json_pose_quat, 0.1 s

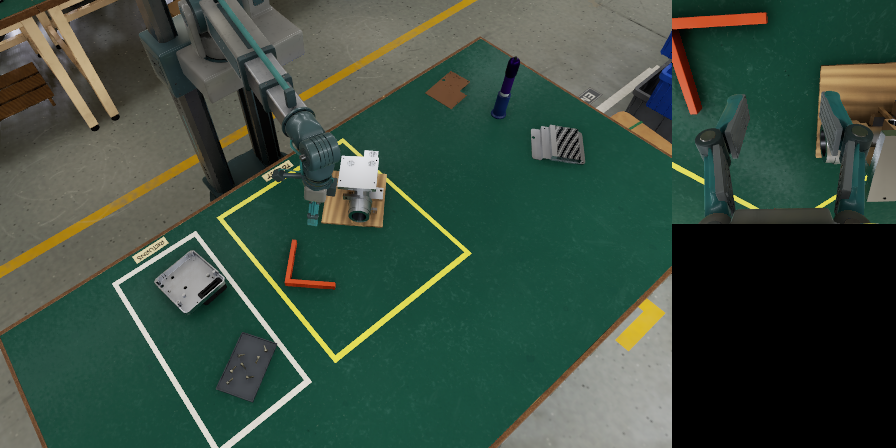R 651 -123 143, -10 -9 -99, -71 71 0, 58. Base. Camera 1283 -489 1185, -45 31 -84, 62 78 -5
{"arm": {"position": [0.651, -0.123, 0.143], "rotation": [0.062, 0.381, -0.922, 0.024], "gripper": 0.058}, "base": [0.000, 0.000, 0.000]}

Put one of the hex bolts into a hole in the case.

{"arm": {"position": [0.679, -0.183, 0.133], "rotation": [0.086, 0.382, -0.920, 0.036], "gripper": 0.091}}
